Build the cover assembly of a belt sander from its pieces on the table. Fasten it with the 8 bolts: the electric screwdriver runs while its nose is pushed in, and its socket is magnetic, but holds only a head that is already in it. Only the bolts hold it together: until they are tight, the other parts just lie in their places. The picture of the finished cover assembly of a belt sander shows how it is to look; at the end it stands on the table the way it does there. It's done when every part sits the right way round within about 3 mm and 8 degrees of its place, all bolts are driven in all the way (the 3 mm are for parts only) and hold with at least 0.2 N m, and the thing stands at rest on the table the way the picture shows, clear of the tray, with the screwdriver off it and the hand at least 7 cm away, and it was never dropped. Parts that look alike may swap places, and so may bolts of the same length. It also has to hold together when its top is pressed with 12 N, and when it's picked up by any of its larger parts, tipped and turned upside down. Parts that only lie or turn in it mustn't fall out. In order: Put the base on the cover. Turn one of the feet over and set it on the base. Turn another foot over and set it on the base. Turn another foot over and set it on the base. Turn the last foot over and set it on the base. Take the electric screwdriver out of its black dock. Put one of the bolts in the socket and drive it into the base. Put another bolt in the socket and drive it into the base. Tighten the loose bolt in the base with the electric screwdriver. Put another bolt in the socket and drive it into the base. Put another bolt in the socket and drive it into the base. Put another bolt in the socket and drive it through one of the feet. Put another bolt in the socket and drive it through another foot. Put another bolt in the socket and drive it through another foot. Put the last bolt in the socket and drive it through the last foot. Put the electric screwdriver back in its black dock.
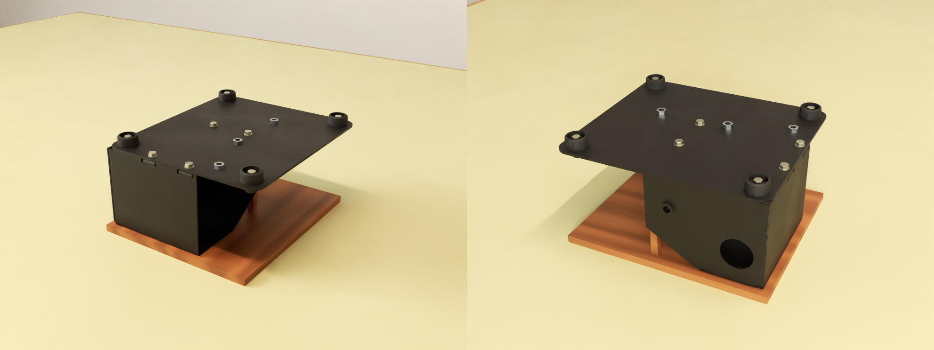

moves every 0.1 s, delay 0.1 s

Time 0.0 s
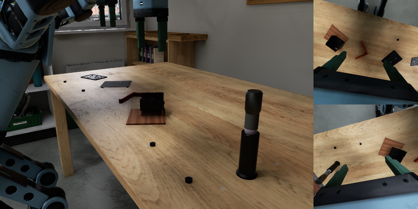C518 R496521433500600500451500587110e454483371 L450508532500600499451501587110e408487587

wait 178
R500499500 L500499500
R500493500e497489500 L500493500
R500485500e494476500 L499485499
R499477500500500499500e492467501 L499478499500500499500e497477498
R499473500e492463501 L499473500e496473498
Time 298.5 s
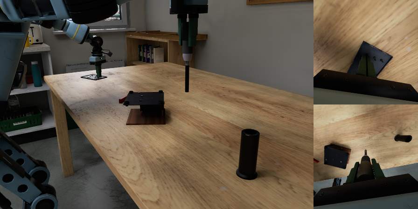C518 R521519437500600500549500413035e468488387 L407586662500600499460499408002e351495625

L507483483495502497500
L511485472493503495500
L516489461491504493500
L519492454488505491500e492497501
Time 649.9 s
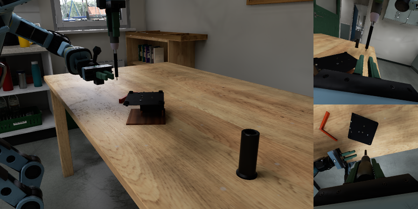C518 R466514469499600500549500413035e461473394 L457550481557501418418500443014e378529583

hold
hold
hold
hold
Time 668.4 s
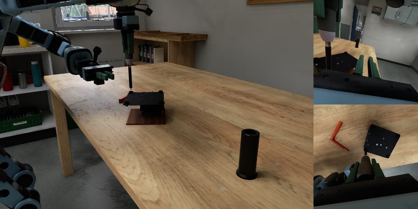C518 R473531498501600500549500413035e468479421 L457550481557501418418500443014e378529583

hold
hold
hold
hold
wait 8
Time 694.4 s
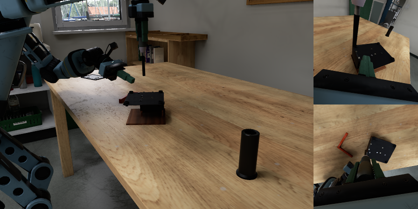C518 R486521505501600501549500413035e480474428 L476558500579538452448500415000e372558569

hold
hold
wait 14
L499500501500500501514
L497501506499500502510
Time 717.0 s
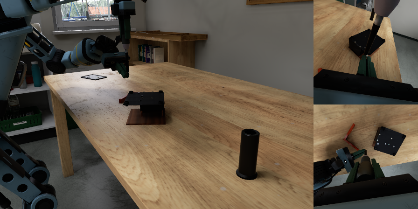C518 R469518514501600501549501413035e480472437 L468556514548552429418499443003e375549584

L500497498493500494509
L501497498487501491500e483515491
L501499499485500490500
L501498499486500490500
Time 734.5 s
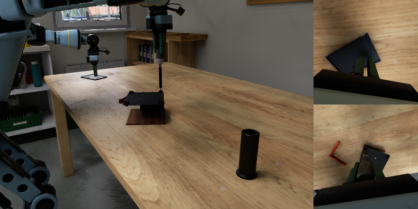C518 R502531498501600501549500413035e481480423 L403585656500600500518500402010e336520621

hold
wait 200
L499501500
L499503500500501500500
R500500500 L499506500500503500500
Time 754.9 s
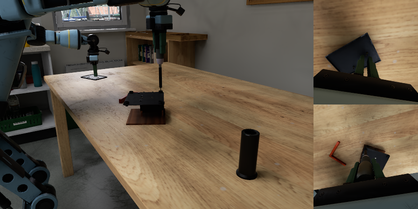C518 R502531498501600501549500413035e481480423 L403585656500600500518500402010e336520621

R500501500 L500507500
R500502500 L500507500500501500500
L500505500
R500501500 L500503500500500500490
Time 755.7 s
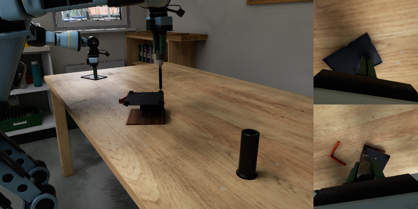C518 R502533498501600501549500413035e481481423 L403588656500600500515500401002e336521620

hold
R500501500
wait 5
R500500500
R500498500
R500497500
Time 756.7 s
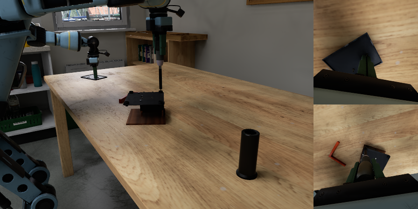C518 R502533498501600501549500413035e481481423 L403588656500600500515500401002e336521620

hold
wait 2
R500500500
R500501500
R500502500
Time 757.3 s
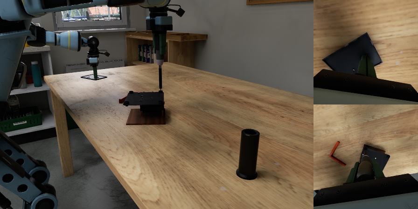C518 R502532498501600501549500413035e481481423 L403588656500600500515500401002e336521620

hold
R500501500
hold
hold
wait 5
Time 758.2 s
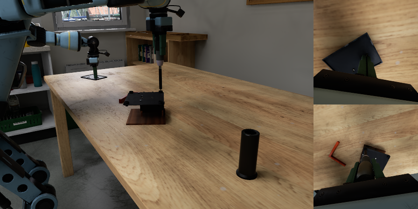C518 R502533498501600501549500413035e481481423 L403588656500600500515500401002e336521620

R500500501
R500497501
R500495501
hold
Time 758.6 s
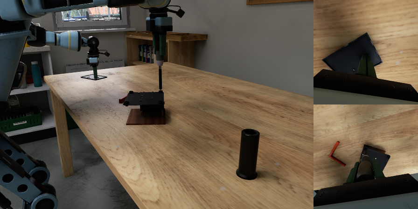C518 R502532498501600501549500413035e481481423 L403588656500600500515500401002e336521620

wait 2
R500500500
R500501500
R500502500
hold
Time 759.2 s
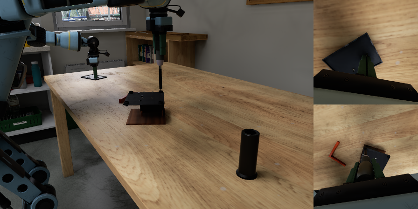C518 R502533498501600501549500413035e481481423 L403588656500600500515500401002e336521620

R500501500
hold
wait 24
L500499500
R500500500 L500495500
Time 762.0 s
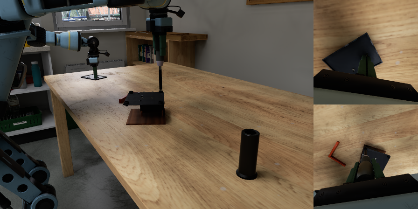C518 R502533498501600501549500413035e481481423 L403588656500600500515500401002e336521620

R501501500 L501489497500501500500
R501502500 L504484493499502499500
R500502500 L509483483497503498500
R500502500 L514485474495505497500
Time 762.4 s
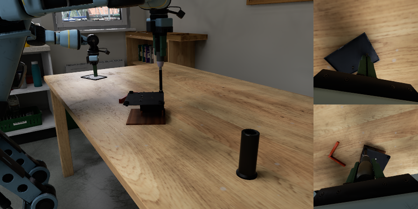C518 R503534498501600501549500413035e481482423 L404583653501600499513499401002e335519621

R499501499 L519489465494507495500
L523492457493508494500
R500501499 L525494453492509494500
R501501499 L526495453492510493500
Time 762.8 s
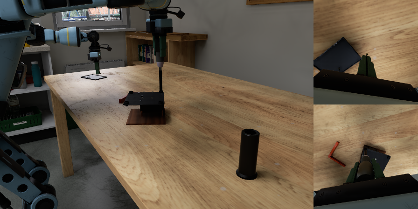C518 R502534498501600501549500413035e481482423 L413578637508599489502489401002e336521620

L526495453493510493500
R502501501 L525495453493509493500
R501501502 L526495452493509492500
R500501502 L526495452493509492500
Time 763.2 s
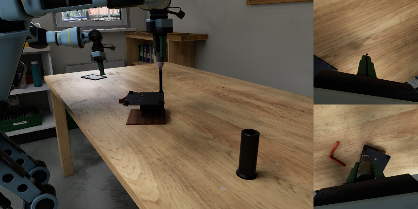C518 R503534498500600501549501413035e481482423 L424576616515596477486479403002e340525618

R498501502 L526495453493509492500
R497501501 L526495453493508491500
R498501499 L526495452494508491500
R499501497 L526494452494509490500
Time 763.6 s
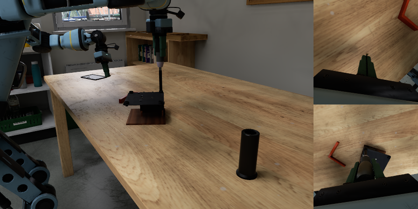C518 R502534498501600501549500413035e481482423 L435574595524591465470473409002e347531615

R501501497 L526494453494509490500
R502501498 L525494454495508490500
R503501500 L525494454495507490500
R503501501 L525494453495507490500
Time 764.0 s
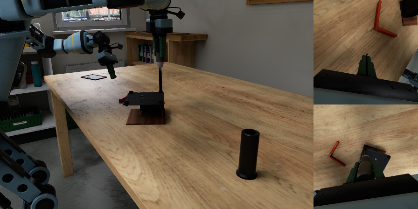C518 R502534497500600501549501413035e481482423 L446571574531583454454471416002e355536609

R502501502 L525494453495507490500
R501501503 L525494453495507489500
R499501503 L525494453495507489500e520513477
R497500502 L525494454495507489500
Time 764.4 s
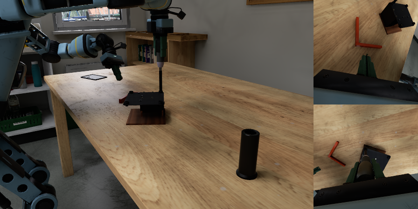C518 R503534498500600500549500413035e481482424 L457569553538574444441473424002e364542600

R499501500 L525494455496507488500
R501501498 L524494455496506488500
L525493455496505488500
R501503500 L525493454496505488500
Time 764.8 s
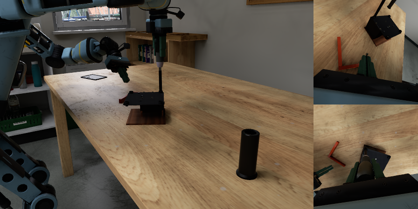C518 R502534498501600501549501413035e481482423 L468566533544563436430480432002e373546590

R501504500 L525493454496505488500
R501504500 L525492454496505488500
R501504500 L525493454497505488500
R501505500 L524494455497504488500
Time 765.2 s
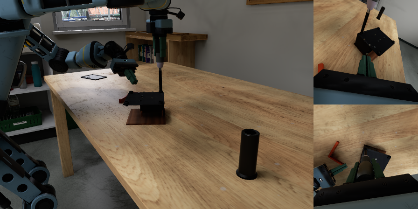C518 R502535498500600501549501413035e481482423 L479563512548550428421489439002e383548577

L523498459497503490500
L520503464498502492500
L516507473499501494500
L512511481
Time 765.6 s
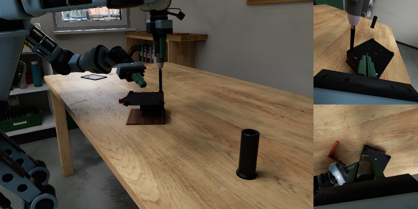C518 R502535498500600501549500413035e481482423 L488563495551541424418499443002e390548564

L508512489500500499500
R501504500 L505510494
L503507498
L501504499
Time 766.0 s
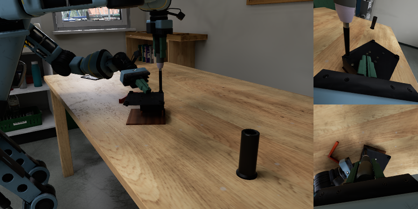C518 R502535498500600501549500413035e481482423 L491567490552539424418500443002e391548560

R501504500 L501504501500500500500
R501505500
hold
hold
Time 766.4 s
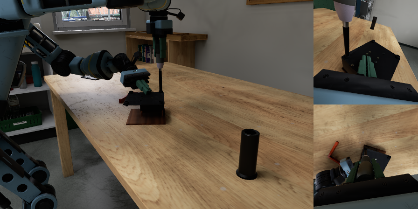C518 R502535498501600501549500413035e481482423 L491567490552539424417500444002e391548560

hold
hold
R501504500
hold
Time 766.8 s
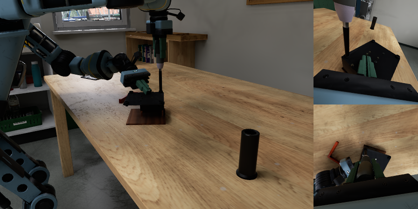C518 R502535498501600501549500413035e481482423 L491567490552539424417500444002e391548560

R501505500
hold
hold
hold
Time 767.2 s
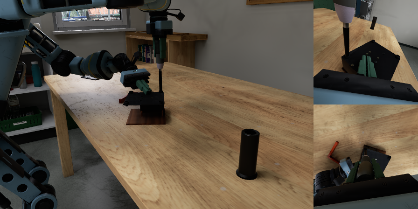C518 R502536498501600501549500413035e481482423 L491567490552539424417500444002e391548560

hold
hold
hold
hold
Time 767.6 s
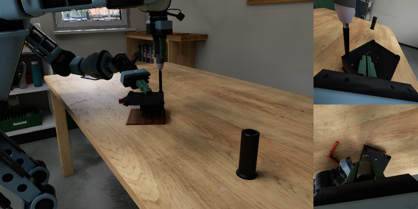C518 R502536498501600501549500413035e481482423 L491567490552539424417500444002e391548560

hold
R501505501
hold
hold
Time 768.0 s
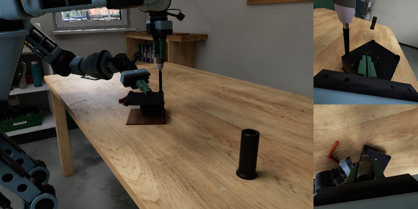C518 R502536498501600501549500413035e481482423 L491567490552539424417500444002e391548560

hold
hold
R501505500
hold
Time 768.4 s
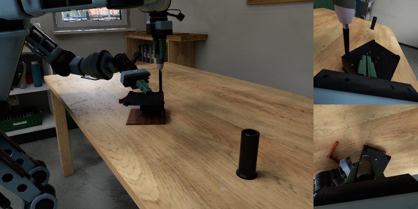C518 R502536498501600500549500413035e481482423 L491567490552539424417500444002e391548560

hold
hold
hold
hold
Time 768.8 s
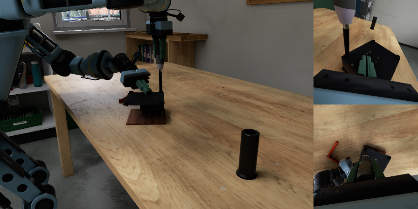C518 R502536498501600501550500413035e481482423 L491567490552539424417500444002e391548560

hold
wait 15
R501503500
R501500500
R501498500
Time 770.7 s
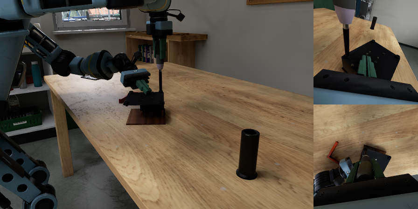C518 R502536498501600501549500413035e481482423 L491567490552539424417500444002e391548560

R501496500
R501495500
R501493501 L500504501
R500488501 L500502501
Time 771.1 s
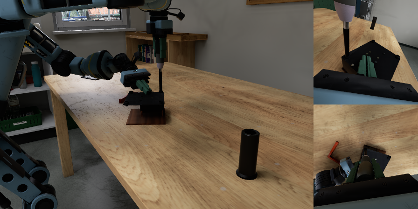C518 R503534498500600501549501413035e481482423 L492567490552539424417500444002e391548560

R500483500 L500499501
R500475500 L500493500499500500500
R500467500 L500486500496500498500
R496465498 L500483499492500495500
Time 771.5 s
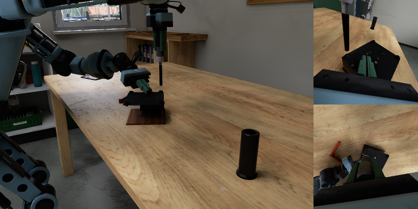C518 R503526498501600501549500413035e480477424 L492565490552538424417500444002e391548560

R492470494 L501481499488500491500
R486478491e497488490 L501482498485500489500
R482487488 L501485499484500489500e489513478
R481495487e497498484 L500490499486500491500
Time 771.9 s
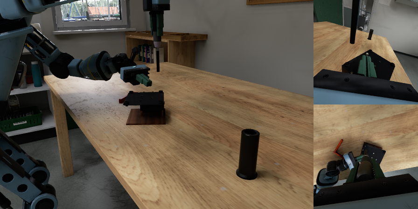C518 R498515495501600501549500413035e479472420 L492558490555516418417500444002e387554555

R484498489 L501490499490500493500e495502483
R489507491e499506491 L499501500495500497500
R495499497
hold
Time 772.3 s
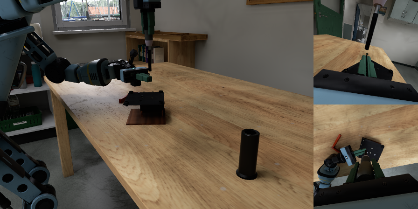C518 R492514491501600501549500413035e478473415 L492554490556500417417500444002e386554550

L500500500
hold
hold
R500500500
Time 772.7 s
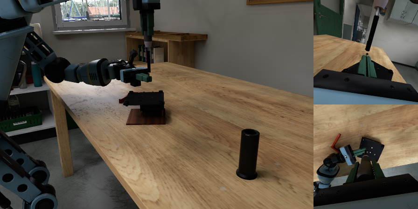C518 R492515490501600501549500413035e478473415 L492554490556501417417500444002e386554550

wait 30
L500499500500500500509
L499498499
L499498499
L499498499
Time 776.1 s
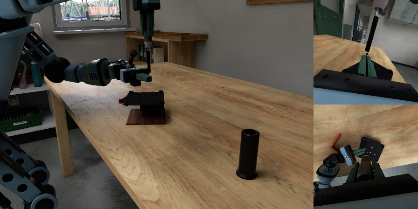C518 R492515490501600501549500413035e478473415 L492554489556501417417500444003e386555551

L499497500
L499496500
L500495500
L500495500500500500509
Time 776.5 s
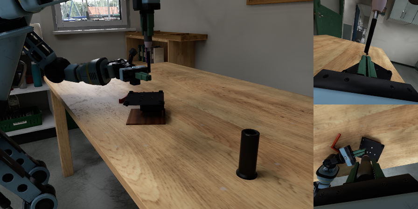C518 R492515490501600501549500413035e478473415 L492553489556501417417500444003e386554551

L501494500
L501496501
L501498501
R499501500 L502498501
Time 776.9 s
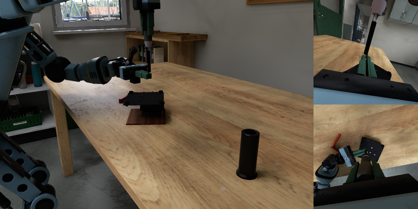C518 R492514490501600501549500413035e478473415 L492551490556501417417500444003e386554552

L502496501
L501495501
L500494500
hold
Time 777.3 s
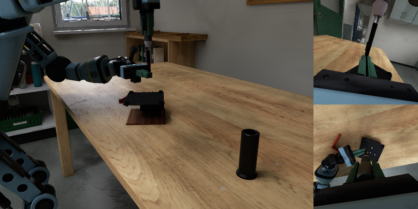C518 R492514490501600501549500413035e478473415 L493550490556501417417500444003e387554552

hold
hold
hold
L499497500
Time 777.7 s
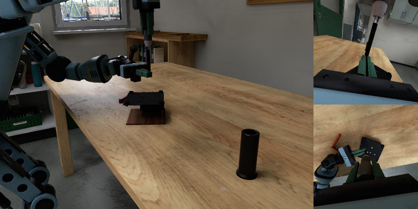C518 R492514490501600501549500413035e478473415 L493550490556501417417500444003e387554552

hold
hold
L500499499
hold
L500500499
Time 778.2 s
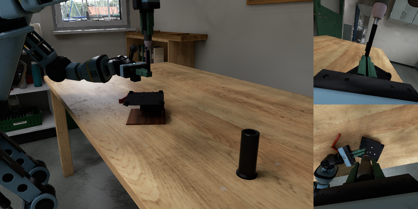C518 R492514490501600501549500413035e478473415 L492550490556501417417500444003e387554552

L500501500
L500502500
L500502500
L500502500
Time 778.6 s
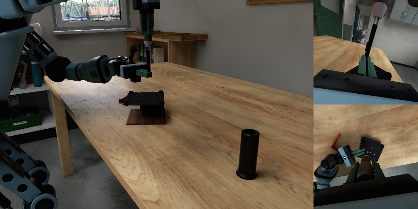C518 R492515490501600500549500413035e478473415 L493550490556501417417500444003e387554552

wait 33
L500500500500500500514
L500500500500500500512
hold
hold
hold
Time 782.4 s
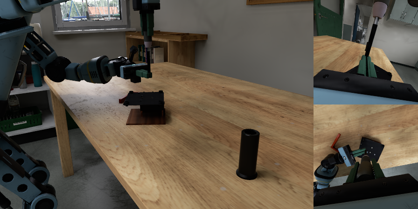C518 R492515490501600501549500413035e478473415 L493551490556501417417500444003e386554552

hold
hold
hold
hold
hold
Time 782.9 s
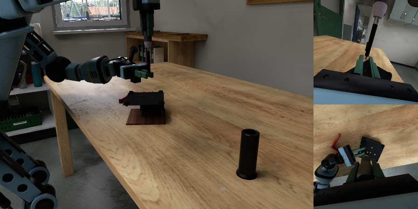C518 R492515490501600501549500413035e478473415 L493551490556501417417500444015e387554552

L499500501
L497500504
R499499499 L493500509
R497499497 L488501517
R494500492 L483501524500500502500
